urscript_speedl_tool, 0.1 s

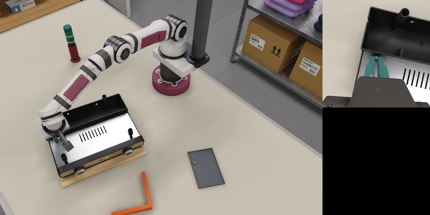R -354 900 617, -20 93 30, 83 0 56, 6. Camera 970, 1 76 65, 100 -1 0

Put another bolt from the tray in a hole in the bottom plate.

speedl(in_tool([0.000, 0.000, 0.000, 0.00, 0.00, 0.00]), a=5)
rq_move(255)
